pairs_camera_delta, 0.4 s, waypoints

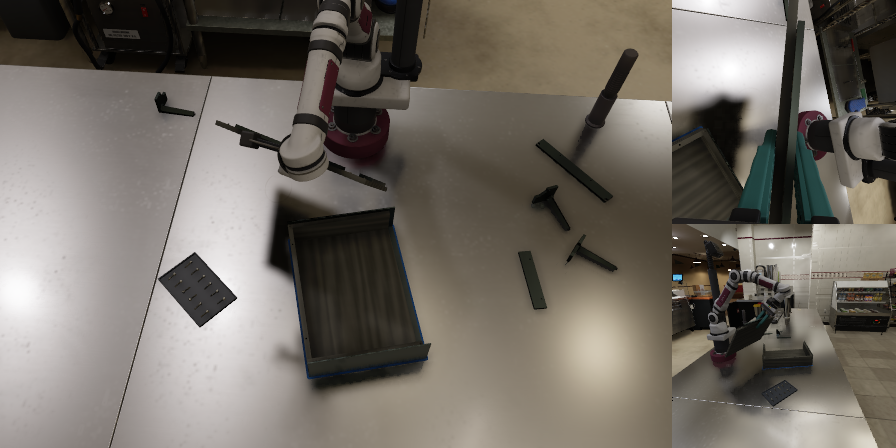R -79 -133 1075, -14 -15 98, 37 -93 -9, 15. Camera 1108, 0 -54 -84

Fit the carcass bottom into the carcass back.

position x=+32 y=+23 z=+9 rotation rx=+12.0 ry=-10.8 rz=-23.0 grip=-15
